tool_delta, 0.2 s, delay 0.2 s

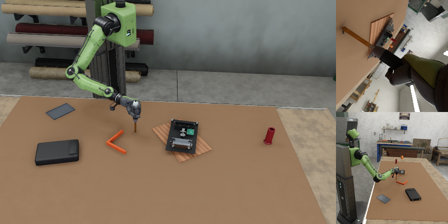R -120 1021 1313, 30 7 -95, 95 5 31, 0, tips 35 64 102, 20 38 66, 6 37 66, -10 36 59. Base. Camera 1953, 3 60 80, 100 -4 0

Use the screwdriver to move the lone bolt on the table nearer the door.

R501504494498501500500t500501500i501506492m500511494r499508494 B500500500
